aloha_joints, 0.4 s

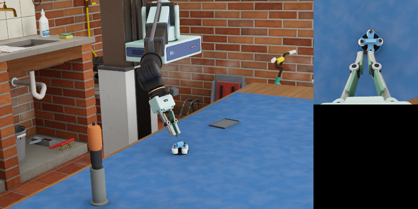R joints 60 79 151 148 26 -60 128, 532 -673 825, 49 -11 -86, -28 -96 -3, 8. Torso joints 677. Base. Camera 1478 -2152 1379, -55 80 -25, 83 56 -4
[1.050, 1.379, 0.151, 0.148, 0.445, -1.045, 2.226, 0.09, 0.677, 0.000, 0.000, 0.000]

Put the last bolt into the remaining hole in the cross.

[1.068, 1.349, 0.155, 0.152, 0.506, -0.997, 2.199, 0.00, 0.677, 0.000, 0.000, 0.000]
